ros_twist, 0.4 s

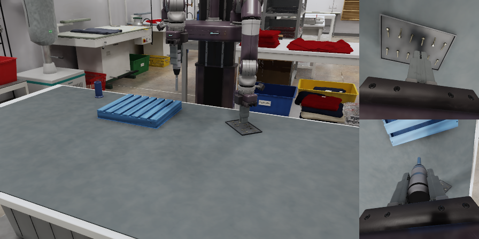R 470 8 278, 0 0 -100, -100 9 0, 34. L 430 298 41, 0 -1 -100, 69 73 0, 2. Base. Camera 1628 515 532, -85 -36 -38, -39 92 0

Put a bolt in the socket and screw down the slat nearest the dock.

right_twist: {linear: {x: 0.000, y: 0.000, z: 0.000}, angular: {x: 0.00, y: 0.00, z: 0.00}}
right_gripper: {position: 0.000}
left_twist: {linear: {x: 0.009, y: -0.009, z: 0.004}, angular: {x: 0.02, y: -0.05, z: 0.02}}
left_gripper: {position: 0.000}
cmd_vel: {linear: {x: 0.000, y: 0.000}, angular: {z: 0.000}}
